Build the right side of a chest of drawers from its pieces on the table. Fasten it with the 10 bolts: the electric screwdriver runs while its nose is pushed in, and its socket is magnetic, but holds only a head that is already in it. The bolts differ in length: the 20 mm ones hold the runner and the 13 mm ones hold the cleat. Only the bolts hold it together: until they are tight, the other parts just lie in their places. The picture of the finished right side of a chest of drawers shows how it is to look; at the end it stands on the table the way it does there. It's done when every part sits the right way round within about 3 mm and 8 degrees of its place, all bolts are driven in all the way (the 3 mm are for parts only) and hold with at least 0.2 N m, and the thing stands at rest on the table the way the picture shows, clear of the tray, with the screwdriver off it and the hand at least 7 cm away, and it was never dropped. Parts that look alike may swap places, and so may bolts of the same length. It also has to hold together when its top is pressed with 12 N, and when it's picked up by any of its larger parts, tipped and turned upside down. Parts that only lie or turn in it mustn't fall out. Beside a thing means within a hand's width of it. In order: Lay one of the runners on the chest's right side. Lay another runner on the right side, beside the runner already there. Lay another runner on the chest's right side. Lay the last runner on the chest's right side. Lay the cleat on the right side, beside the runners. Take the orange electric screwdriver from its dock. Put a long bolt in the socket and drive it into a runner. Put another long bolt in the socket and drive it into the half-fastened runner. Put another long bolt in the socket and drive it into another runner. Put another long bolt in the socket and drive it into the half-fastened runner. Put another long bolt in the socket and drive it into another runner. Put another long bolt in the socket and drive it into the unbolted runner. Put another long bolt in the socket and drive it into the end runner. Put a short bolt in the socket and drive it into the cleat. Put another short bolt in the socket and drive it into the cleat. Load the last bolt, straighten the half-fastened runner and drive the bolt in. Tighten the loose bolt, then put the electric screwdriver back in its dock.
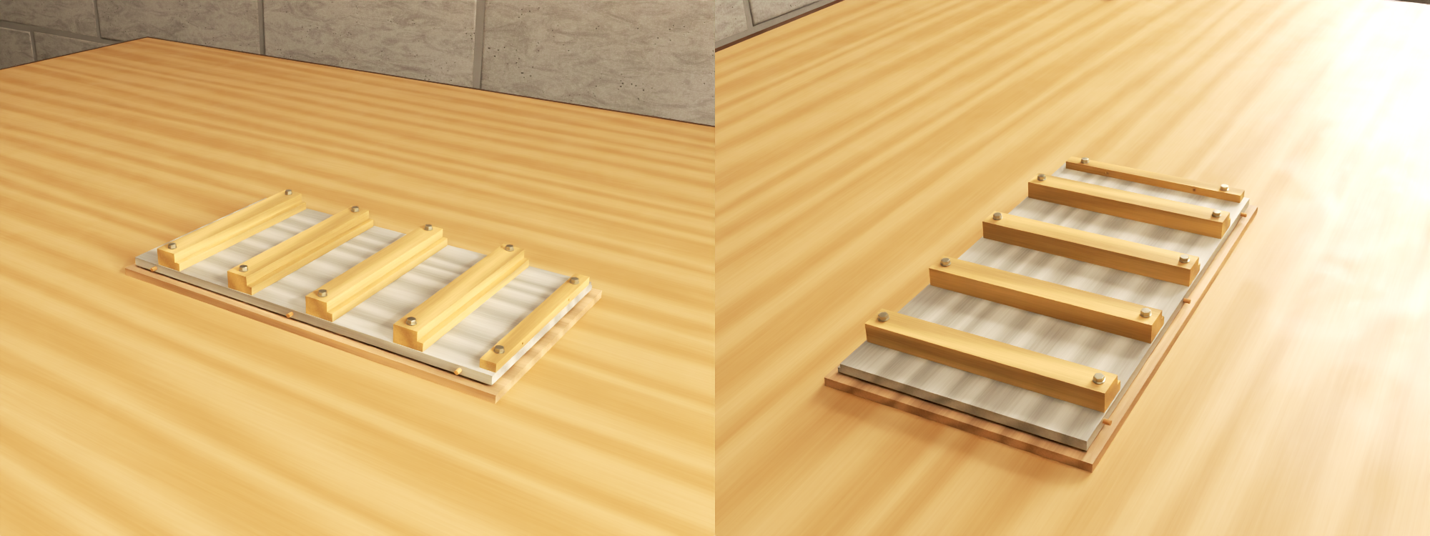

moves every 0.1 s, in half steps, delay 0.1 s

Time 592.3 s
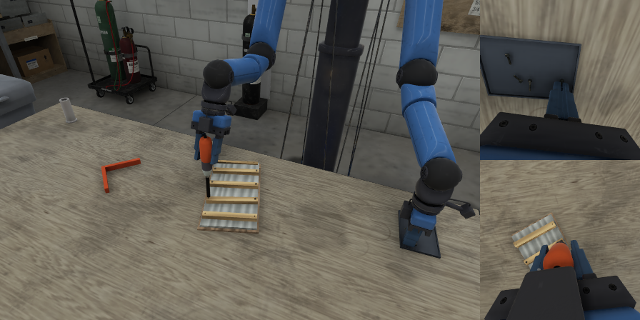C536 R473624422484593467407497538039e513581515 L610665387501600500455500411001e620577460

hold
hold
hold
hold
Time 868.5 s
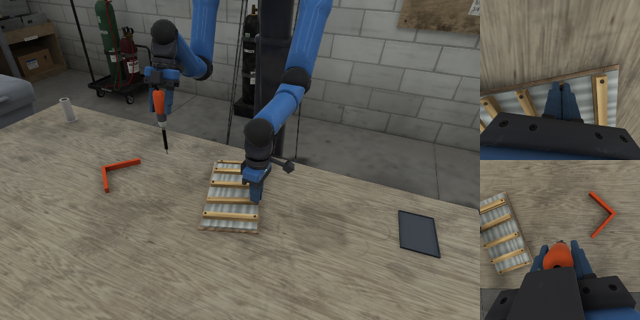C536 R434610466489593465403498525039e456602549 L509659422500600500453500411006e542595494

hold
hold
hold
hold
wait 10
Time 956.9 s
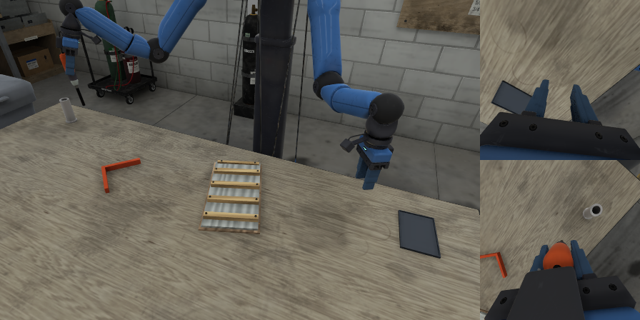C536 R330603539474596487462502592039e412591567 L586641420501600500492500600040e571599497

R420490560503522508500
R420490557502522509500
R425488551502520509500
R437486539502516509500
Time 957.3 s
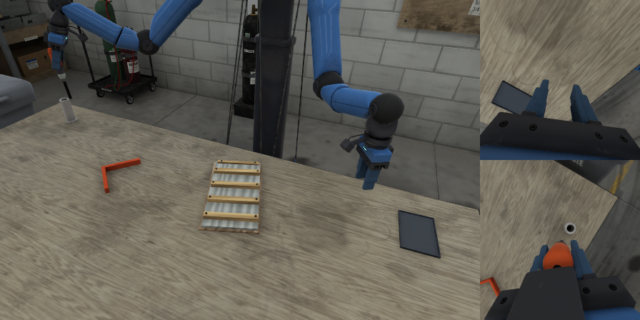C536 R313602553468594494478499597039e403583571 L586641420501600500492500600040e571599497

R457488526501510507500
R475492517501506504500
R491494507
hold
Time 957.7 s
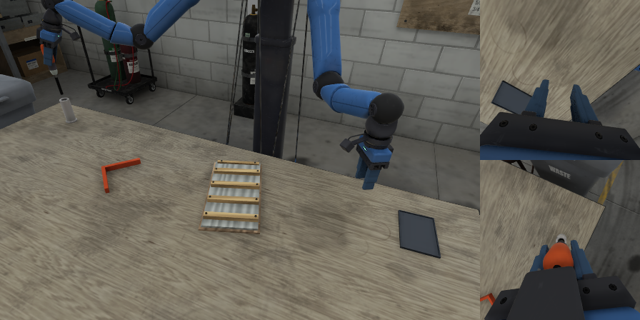C536 R304601558464593497485497599039e397578573 L586641420501600500492500600040e571599497

R502498499498500501500
R502498499
hold
hold
hold
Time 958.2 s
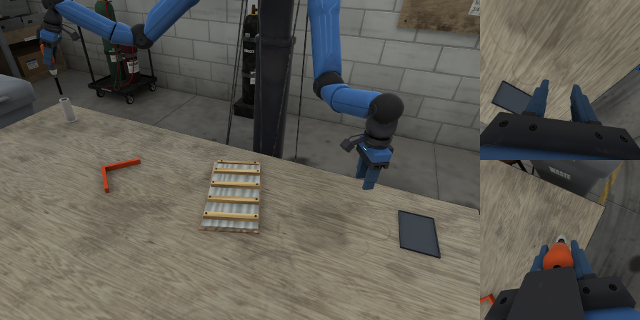C536 R304601558463593496485498599039e397578573 L586641420501600500492500600040e571599497

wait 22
R502500499
R502508499
R504520499
R506530498
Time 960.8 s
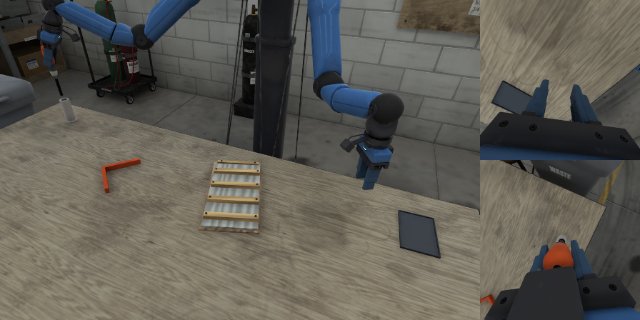C536 R304602558463593496485498599039e398579573 L586641420501600500492500600040e571599497

R503542498
R502550499
R501554502
R502554503
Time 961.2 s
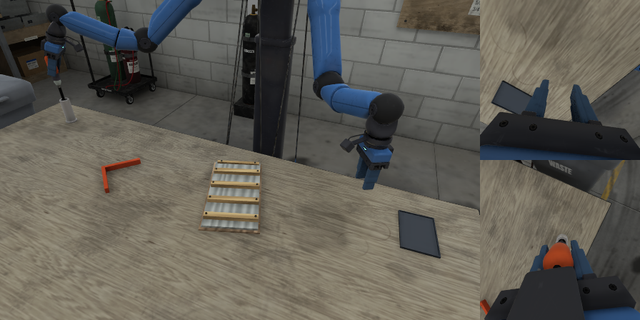C536 R304613557463593496485498599039e401582573 L586641420501600500492500600040e571599497

R502554503
R500546500
R503536500
R504528502
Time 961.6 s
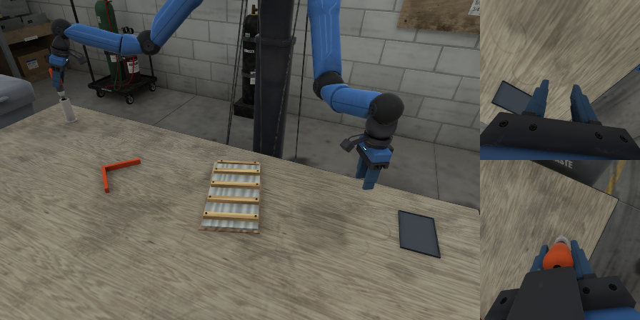C536 R305625558463593496485498599039e403585573 L586641420501600500492500600040e571599497

R503520500
R501514502
R500510500
R500508500
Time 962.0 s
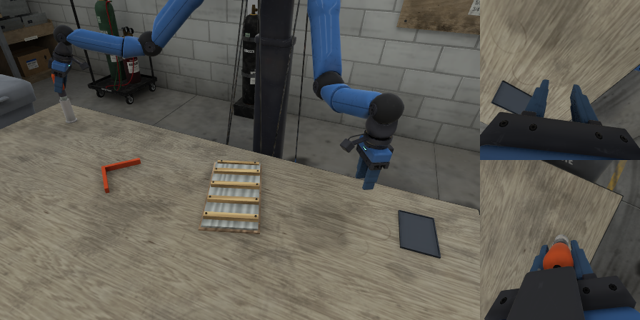C536 R305630558463593496485498599039e404586574 L586641420501600500492500600040e571599497

R502504499
R501502502
hold
hold
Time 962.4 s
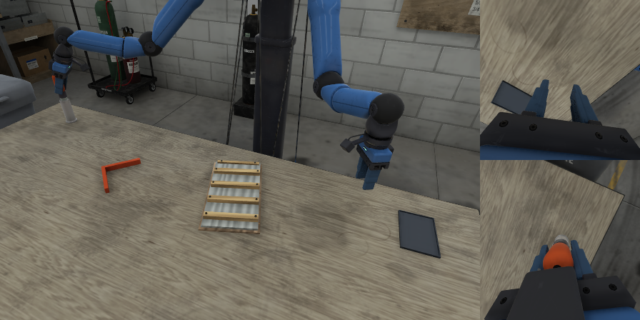C536 R305631558463593496485498599039e405586574 L586641420501600500492500600040e571599497

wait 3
R500502500502500499525
hold
hold
R500502500500500500500
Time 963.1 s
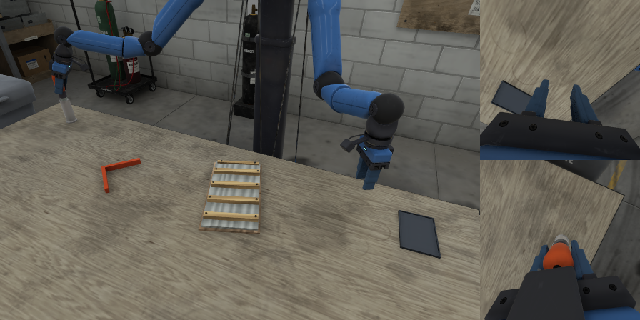C536 R305631558463593497485498599039e404586574 L586641420501600500492500600040e571599497

hold
R498500501
hold
hold
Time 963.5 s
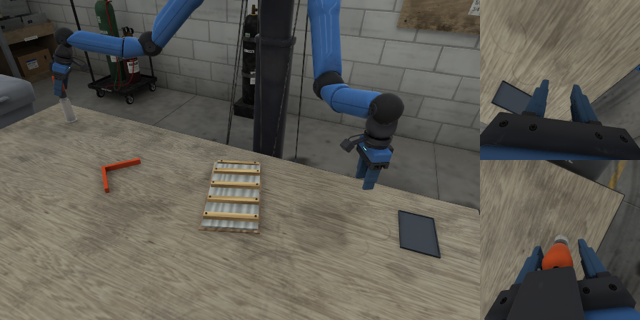C536 R305631558464593497485498599064e404586574 L586641420501600500492500600040e571599497

R503498500
R511496501
R520496502
R532498505
R543496507
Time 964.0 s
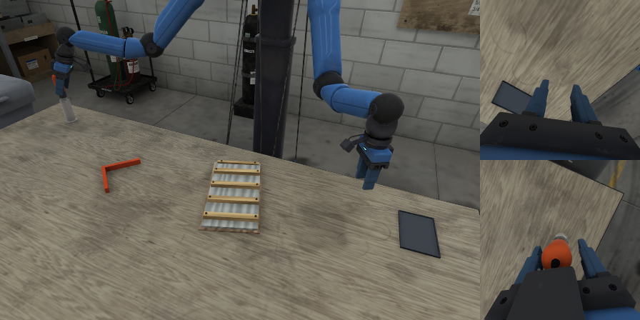C536 R307631558463593497485498599064e406588574 L586641420501600500492500600040e571599497

R557494508
R560492509
R553494509
R543496510
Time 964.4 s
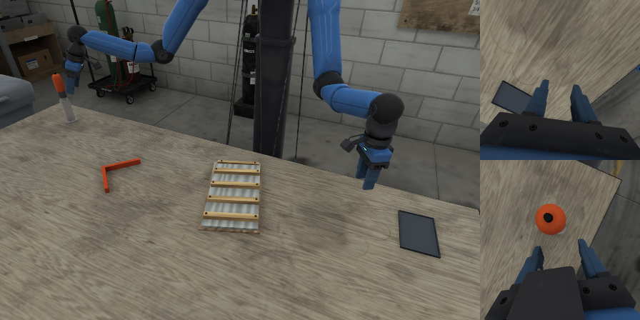C536 R319629560463593497485498599064e416595575 L586641420501600500492500600040e571599497

R531498507
R517500502
R506502501
hold
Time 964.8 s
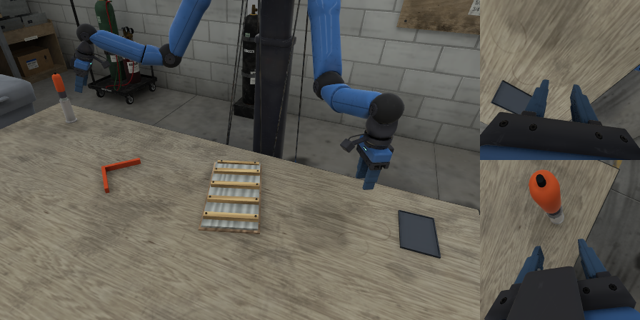C536 R326629561463593497485498599064e422599577 L586641420501600500492500600040e571599497

hold
hold
hold
hold
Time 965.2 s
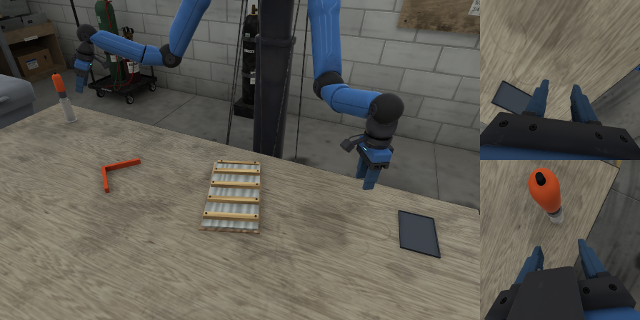C536 R326629561463593497485498599064e422599577 L586641420501600500492500600040e571599497

hold
hold
hold
hold
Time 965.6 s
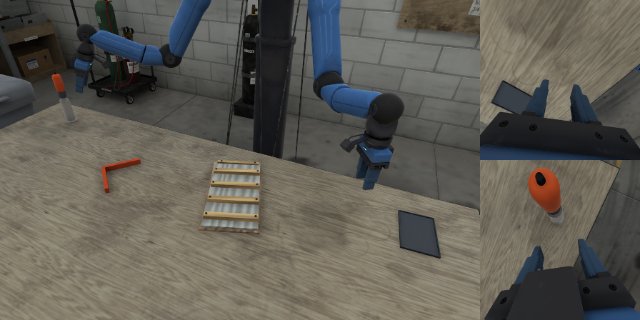C536 R326629561464593497485498599064e422599577 L586641420501600500492500600040e571599497

done
